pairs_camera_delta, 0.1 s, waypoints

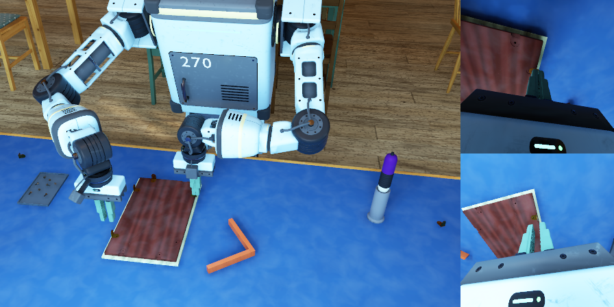R -315 160 1124, 0 81 58, -99 -8 11, 12. L -101 108 1289, 0 82 58, 99 8 -11, 0. Base. Camera 878, 0 -81 -59

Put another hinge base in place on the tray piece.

R: position x=+0 y=+0 z=+0 rotation rx=+0.0 ry=+0.3 rz=+0.3 | L: position x=-3 y=+1 z=+0 rotation rx=+0.4 ry=-0.3 rz=-0.4 | base forward=+0 left=+0 turn_left=+0.0
